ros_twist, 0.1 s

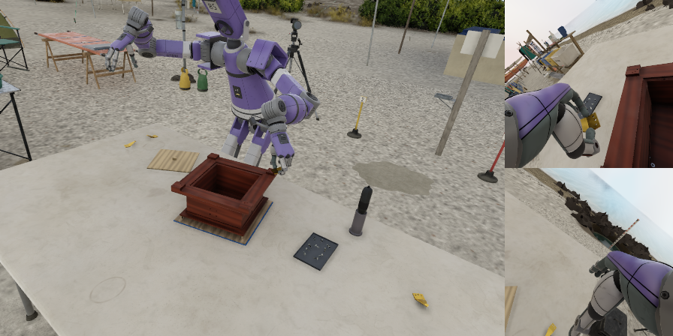R 554 -226 400, 0 0 -100, 100 0 0, 96, tips 15 -12 123, 21 106 124, 4 106 125, -13 107 122. L 514 586 188, 2 3 -100, -49 -87 -4, 14, tips 17 -27 107, 18 -66 109, 6 -45 63, -10 -43 55. Base. Camera 1389 1099 763, -71 -51 -49, -61 79 7

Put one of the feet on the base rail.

right_twist: {linear: {x: 0.000, y: 0.000, z: 0.000}, angular: {x: 0.00, y: 0.00, z: 0.00}}
right_gripper: {position: 0.096}
right_thumb: {thumb_x: 0.000, thumb_y: 0.000, thumb_z: 0.000}
right_index: {index_x: 0.000, index_y: 0.000, index_z: 0.000}
right_middle: {middle_x: 0.000, middle_y: 0.000, middle_z: 0.000}
right_ring: {ring_x: 0.000, ring_y: 0.000, ring_z: 0.000}
left_twist: {linear: {x: 0.000, y: 0.000, z: 0.000}, angular: {x: 0.00, y: 0.00, z: 0.00}}
left_gripper: {position: 0.000}
left_thumb: {thumb_x: 0.000, thumb_y: 0.000, thumb_z: 0.000}
left_index: {index_x: 0.000, index_y: 0.000, index_z: 0.000}
left_middle: {middle_x: 0.000, middle_y: 0.000, middle_z: 0.000}
left_ring: {ring_x: 0.000, ring_y: 0.000, ring_z: 0.000}
cmd_vel: {linear: {x: -0.001, y: -0.019}, angular: {z: 0.00}}
